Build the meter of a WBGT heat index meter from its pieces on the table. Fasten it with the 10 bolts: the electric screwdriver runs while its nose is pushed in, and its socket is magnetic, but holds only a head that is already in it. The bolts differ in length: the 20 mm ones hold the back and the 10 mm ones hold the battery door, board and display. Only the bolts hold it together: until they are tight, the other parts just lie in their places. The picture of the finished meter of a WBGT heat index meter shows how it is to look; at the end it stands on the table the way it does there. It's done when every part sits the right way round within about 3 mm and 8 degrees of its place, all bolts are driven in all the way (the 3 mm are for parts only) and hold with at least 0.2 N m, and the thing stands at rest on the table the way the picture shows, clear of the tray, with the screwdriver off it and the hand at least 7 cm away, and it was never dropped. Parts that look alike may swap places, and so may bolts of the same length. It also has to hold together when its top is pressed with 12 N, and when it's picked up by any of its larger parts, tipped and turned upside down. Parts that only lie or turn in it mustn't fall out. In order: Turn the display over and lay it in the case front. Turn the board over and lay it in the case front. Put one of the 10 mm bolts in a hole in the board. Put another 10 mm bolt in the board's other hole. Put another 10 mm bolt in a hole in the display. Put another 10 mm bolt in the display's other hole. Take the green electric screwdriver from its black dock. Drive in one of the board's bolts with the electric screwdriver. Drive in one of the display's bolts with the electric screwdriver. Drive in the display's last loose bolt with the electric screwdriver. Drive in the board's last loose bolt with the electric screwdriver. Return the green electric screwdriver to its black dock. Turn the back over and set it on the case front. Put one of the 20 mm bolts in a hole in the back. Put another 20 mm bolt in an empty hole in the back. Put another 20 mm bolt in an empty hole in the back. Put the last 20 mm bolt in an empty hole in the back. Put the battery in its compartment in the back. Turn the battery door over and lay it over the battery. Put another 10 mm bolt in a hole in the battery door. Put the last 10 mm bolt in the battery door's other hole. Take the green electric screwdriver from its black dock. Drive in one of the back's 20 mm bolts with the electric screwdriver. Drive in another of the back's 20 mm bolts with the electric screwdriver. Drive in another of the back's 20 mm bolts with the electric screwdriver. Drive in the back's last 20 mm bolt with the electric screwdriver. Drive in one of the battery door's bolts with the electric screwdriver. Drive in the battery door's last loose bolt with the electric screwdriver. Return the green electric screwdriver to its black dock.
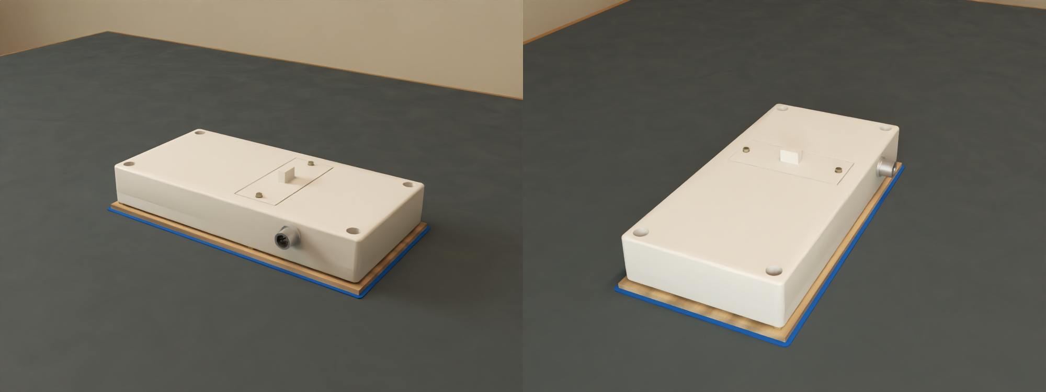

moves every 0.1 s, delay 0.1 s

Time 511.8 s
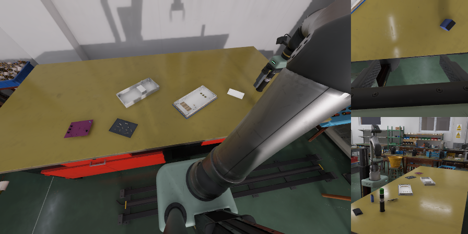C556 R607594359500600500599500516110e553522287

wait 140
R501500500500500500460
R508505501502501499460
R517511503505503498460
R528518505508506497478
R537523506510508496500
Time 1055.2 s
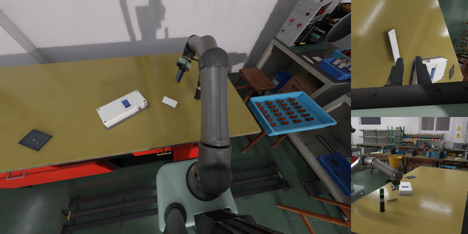C556 R501625399460569440463428441022e532562347

R488538498492497504500
R492533497496498502500
R494526496498499501500
R496523495
R498515496
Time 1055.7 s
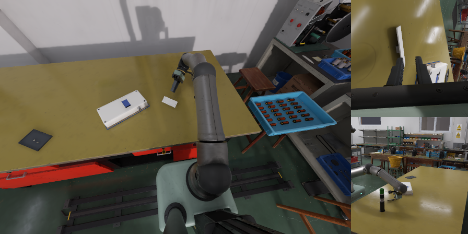C556 R495644397460559430470419449022e529579355

R499506498
hold
hold
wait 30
R500501499
R499507498
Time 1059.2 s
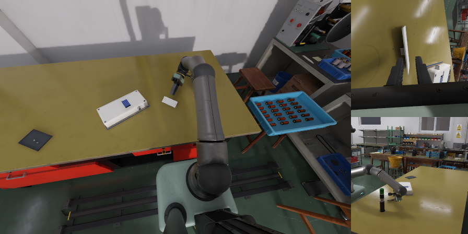C556 R494648396459559430470419449022e528580355

R499514496
R498518495
R498516494
R496510493
R495503491
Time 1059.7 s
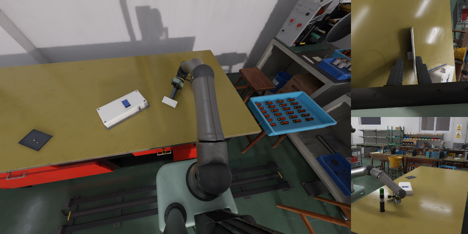C556 R493656394459558430470419450022e528581356

R495498491
R496497491500500500488
R496497493e502491496
R496498494500500500497
R498501498
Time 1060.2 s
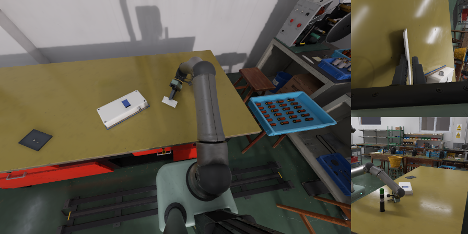C556 R491655389459559430470419449005e528576354

R500503501
R501502502
hold
hold
R500500500500500500495
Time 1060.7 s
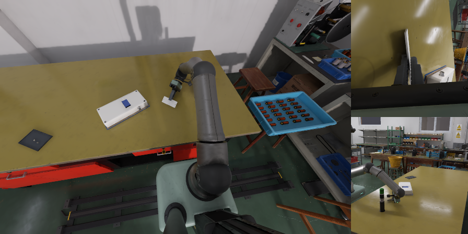C556 R491656389459559430470419449005e528576354

hold
hold
hold
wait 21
R500498500
R500489500
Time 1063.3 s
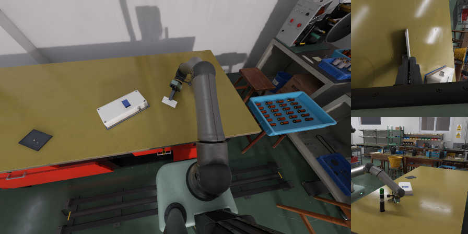C556 R491656389459559430470419449001e528576354

R500478500501500500500
R501466499503499502500
R502458498507497506500
R505454498515494512500
R507454497522492516500
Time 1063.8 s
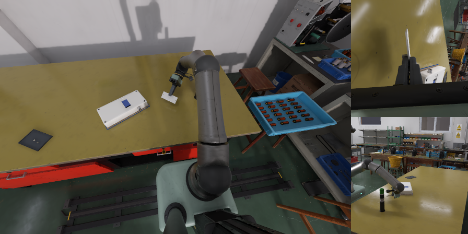C556 R491642389458561432475421444001e529566349

R509462497526490519500
R509472497529488519500
R509484498531487518500
R509493498532486517500e522475471
R510499499532486516500
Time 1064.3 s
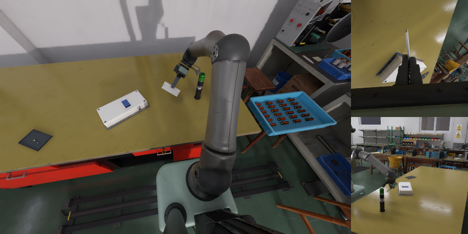C556 R496624387447573457512457411001e539544332

R510500499533486514500
R509499498534486512500
R509499499534486510500
R510500499535486509500
R510503499535486508500
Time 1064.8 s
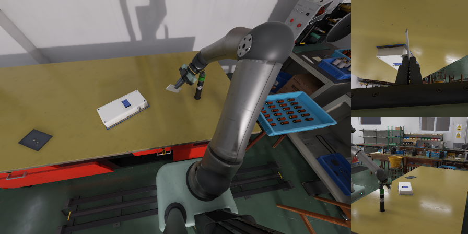C556 R501624387435575489540523411001e549534316

R510512498536486506500
R510523498536487504500
R511534497533489502500
R510541497529491501500e547524509
R507539498521494500500
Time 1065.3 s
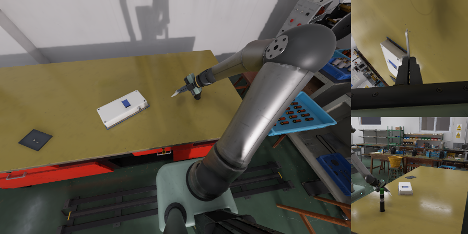C556 R506634386426565520553573457001e562534310

R505533499513496500500
R502528499507498500500
R501522500503499500500
R500512500
hold
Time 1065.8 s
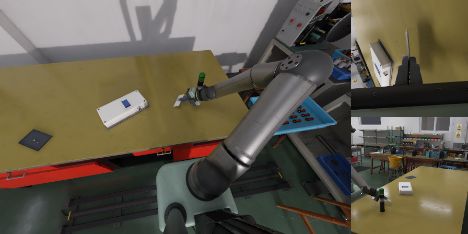C556 R508651386424558529554581478001e580548317

R500500500
hold
hold
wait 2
R500504500
R500508500
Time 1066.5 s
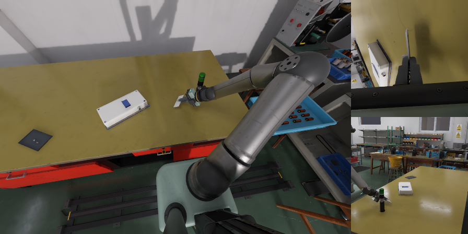C556 R508653386424559529555581479001e581549318

R501510500
R501509500501500500514
R500505500501500500510
hold
R500500500
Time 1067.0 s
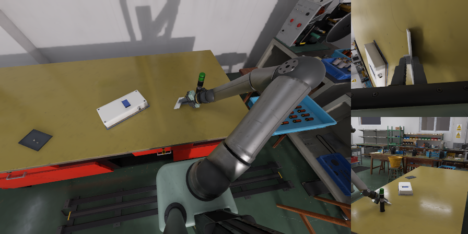C556 R508657386424558529555581479011e584553319

R501500500500500500507
R503501499
R506502498
R508502497
R509501496
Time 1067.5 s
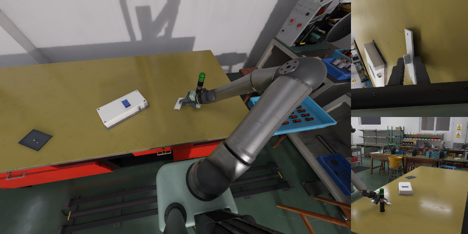C556 R510657385424558529555581479018e584553319

R509497496
R510492496
R511486496
R511482497
R507486498
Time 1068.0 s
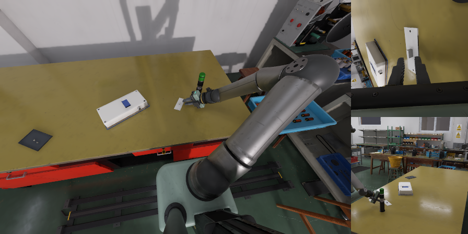C556 R516653383424558529555581479018e584549314

R502494499
hold
hold
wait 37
R500500500499500498505
R498499500497500493500
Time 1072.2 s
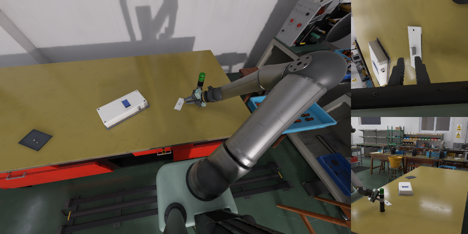C556 R517650382424559529555581479018e581545312

R494497501495500487497
R491495503492500480500
R489493504490500474500e430469499
R488491504489500471500e434477497
R490491504489500471500e442486498
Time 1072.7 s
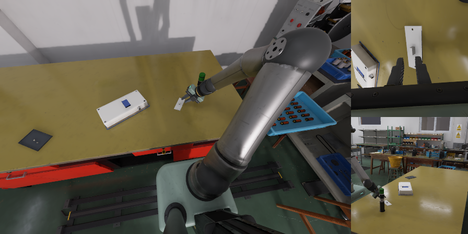C556 R514648383445581521575559471020e558533312

R491491505490500471500e449494502
R492493505490500472500
R494504503492501477500
R496516502494501483500
R499521501496500490500
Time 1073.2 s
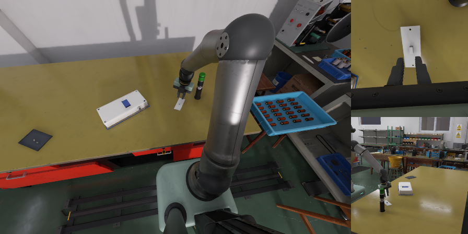C556 R509645386491599504593510464020e532531314

R499519501
R500512499500500499500
R500504499500500499500
hold
hold
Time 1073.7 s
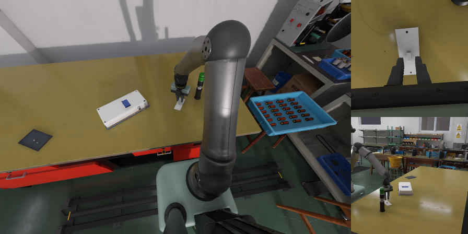C556 R508652386500600500593500464020e528535320

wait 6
R500501500
R500505500
R500511500
R499514501
R498513501
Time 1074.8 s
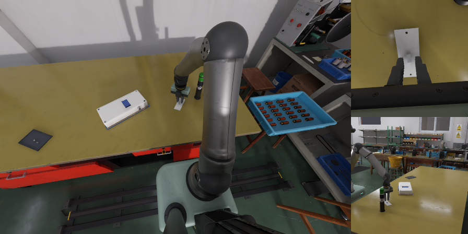C556 R508655386500600500593500464020e527535321

R499511501
R500509500
R500505500
hold
hold
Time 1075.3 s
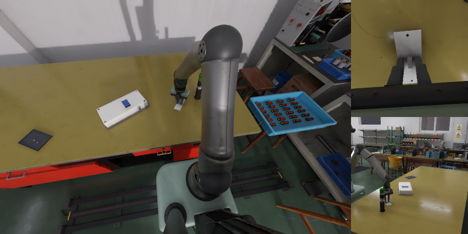C556 R508660386500600500593500464020e526538324

R500500500500500500480
hold
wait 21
R500499500
R500492501
R499483501
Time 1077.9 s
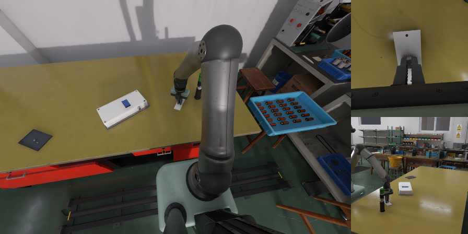C556 R508660386500600500593500464006e526538324

R491474499500497501500
R481470497499493501500
R467476496499489500500
R456486495499485500500
R453491494499484501500
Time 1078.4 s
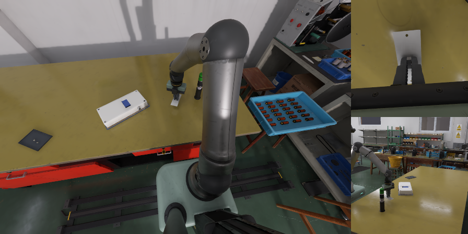C556 R497647385500600500597500476006e523534319

R453490494499484501500
R451490494499483501500
R449491495499483501500
R449492496500484502500
R450491496500484502500
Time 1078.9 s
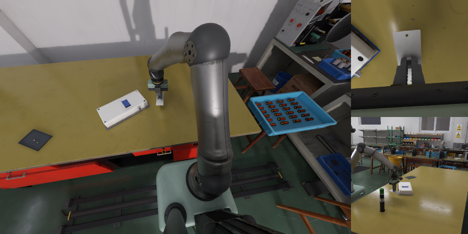C556 R472642382499600497600501505006e516536320

R450491495499483501500e484512510
R448492496499483501500
R448492496500484502500
R448492494500484502500
R450492494500483502500
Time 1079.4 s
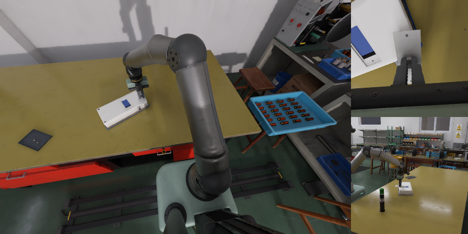C556 R444637380497600496593504536006e506543325

R452493494500484502500
R459500494500486502500
R468510495500489501500
R482518497500494501500
R494522499
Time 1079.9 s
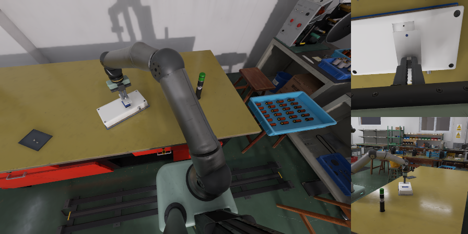C556 R420636377496600494580507560006e493553329

R500519500
R500514500
R500507500
hold
hold
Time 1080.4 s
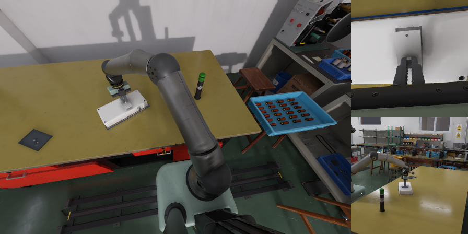C556 R418645377495600495579507561006e491556331

hold
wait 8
R500501500
R499503501
R499504501
R500504501
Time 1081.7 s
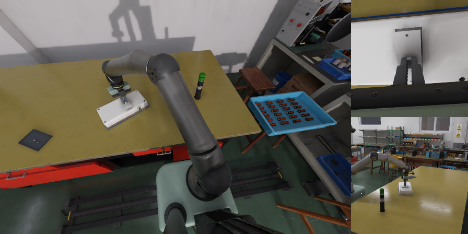C556 R418646377495600495579507561006e491557331

R501504500
R500504500
R500503500
R500503500
R500505500500500500500
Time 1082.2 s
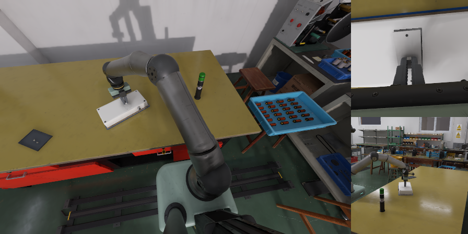C556 R418647377496600494579507561006e490558331

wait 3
R500504500
hold
hold
R500503500
R500503501
R500504504
R501504506
R501504507501500500500
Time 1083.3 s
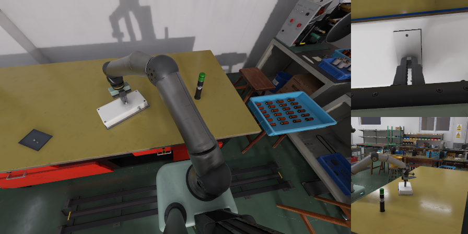C556 R418647378496600494579507561006e490558332

R501503506
hold
R501504505501500499500
R501505505503500498500
R501505505505500497500
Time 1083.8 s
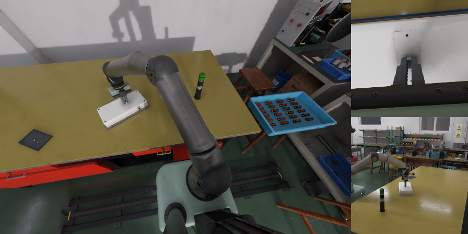C556 R418648378497600496579505562006e489558332

R501504505505500497500
R501503505504500498500
R501503505502500499500
R501503503
R500503500501500500500
R500503499
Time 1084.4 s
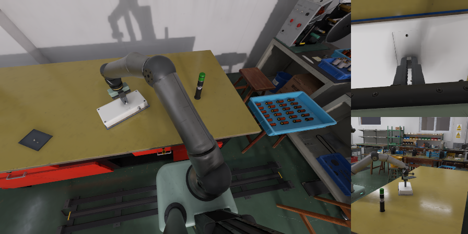C556 R418648378500600500579500562006e488557330

R500503499500500500500
hold
hold
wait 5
R500503499500500500514
R500503499500500500511
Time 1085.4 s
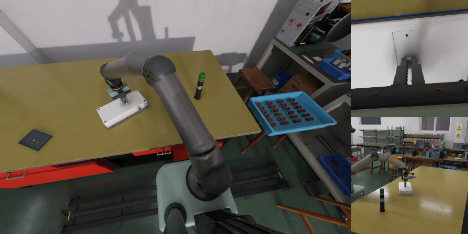C556 R418648378500600500579500562009e488557329

hold
hold
hold
R500498500
R500493499
R500485499
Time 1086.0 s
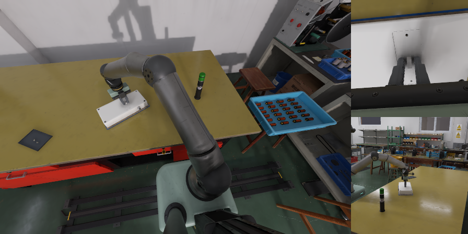C556 R418647378500600500579500562017e488557329

R499478500
R499476501
R500479500
R501486500
hold
